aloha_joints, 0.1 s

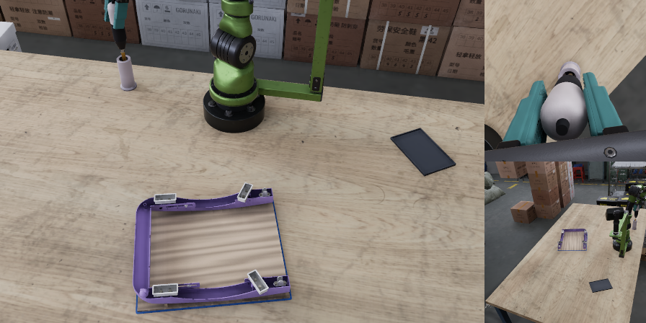R joints 30 -10 -74 116 -13 70 94, -59 -333 219, 22 -19 -96, -65 -76 0, 38. Camera 1114 230 961, -69 -13 -71, -18 98 0
[0.522, -0.173, -1.291, 2.022, -0.222, 1.218, 1.643, 0.40]

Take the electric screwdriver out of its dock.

[0.592, -0.222, -1.170, 1.926, -0.326, 1.365, 1.675, 0.01]
